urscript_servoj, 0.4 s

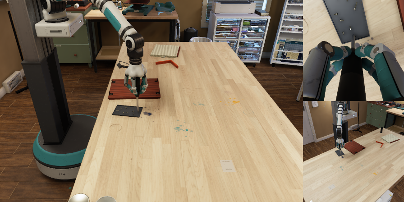R joints 41 66 60 0 53 -51, 583 -452 896, 0 -1 -100, 99 17 0, 26, tips 0 -20 146, 17 -6 146, 12 16 146, -13 19 147, -22 -7 146. Torso joints 780. Base. Camera 683 -1569 1505, -2 86 -52, 100 2 0
servoj([0.7129, 1.1494, 1.0517, -0.0035, 0.9271, -0.8828])
rq_move(213)
set_thumb([0.000, -0.020, 0.146])
set_index([0.017, -0.006, 0.146])
set_middle([0.012, 0.016, 0.146])
set_ring([-0.013, 0.019, 0.147])
set_little([-0.022, -0.007, 0.146])
set_torso([0.780])
set_base([0.000, 0.000, 0.0000])

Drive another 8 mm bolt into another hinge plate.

servoj([0.6937, 1.1241, 1.1056, 0.0026, 0.9067, -0.7347])
rq_move(237)
set_thumb([-0.002, 0.006, 0.129])
set_index([-0.014, 0.004, 0.122])
set_middle([-0.011, -0.010, 0.121])
set_ring([0.010, -0.014, 0.116])
set_little([0.015, 0.007, 0.116])
set_base([0.000, 0.000, 0.0001])
